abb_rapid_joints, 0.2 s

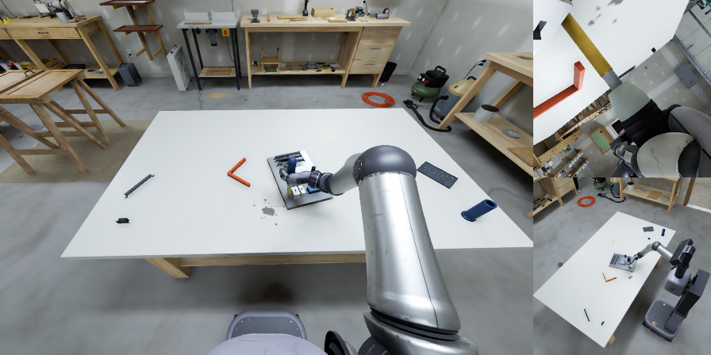R joints 109 8 -4 81 -75 72 -67, 624 -79 910, 92 39 -9, -40 90 -18, 0, tips 14 56 98, 17 61 105, 4 32 101, -10 44 101. Torso joints 765. Base. Head 0 50. Camera 130 -2 1434, 65 0 -76, 0 -100 0
MoveAbsJ [109.1,8.1,-4.1,80.7,-75.2,72.1,-67.0], vmax, fine, tool0;
g_MoveTo 0.0;
Set_thumb [14.4,55.7,97.7];
Set_index [17.0,60.6,104.6];
Set_middle [4.2,31.9,101.3];
Set_ring [-10.4,43.6,100.7];
Set_torso [765.1];
Set_base [0.0,0.0,0.0];
Set_head [-0.1,49.6];

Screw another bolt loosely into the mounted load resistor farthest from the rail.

MoveAbsJ [112.8,7.9,-4.6,83.6,-75.4,72.0,-66.5], vmax, fine, tool0;
Set_thumb [16.1,66.7,90.7];
Set_index [17.0,52.1,102.5];
Set_middle [4.2,29.2,100.0];
Set_ring [-10.4,44.9,100.7];
Set_base [0.1,-0.2,0.0];
